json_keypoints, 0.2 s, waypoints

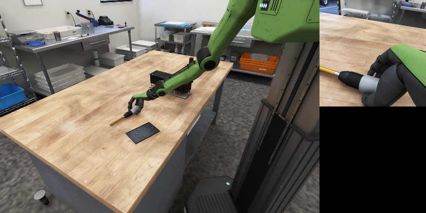R 528 -390 19, 43 21 -88, 67 -73 15, 35, tips 16 21 124, 24 72 126, 6 70 125, -10 42 56. Base. Camera 487 495 606, -11 -84 -54, -99 13 0
{"arm": {"points": [476.6, -415.3, 124.1, 509.5, -370.2, 14.4, 546.3, -410.2, 22.8], "thumb": [15.8, 21.1, 124.0], "index": [23.9, 72.1, 125.9], "middle": [6.0, 69.9, 125.4], "ring": [-10.0, 42.3, 56.4]}, "base": [0.0, 0.0, 0.000]}

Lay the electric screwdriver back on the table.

{"arm": {"points": [476.1, -415.8, 122.9, 506.1, -367.5, 12.5, 549.0, -414.3, 22.3], "thumb": [14.8, 14.1, 125.0], "index": [23.9, 75.1, 125.9], "middle": [6.0, 74.9, 125.4], "ring": [-10.0, 40.3, 66.4]}, "base": [-0.1, 0.0, 0.000]}
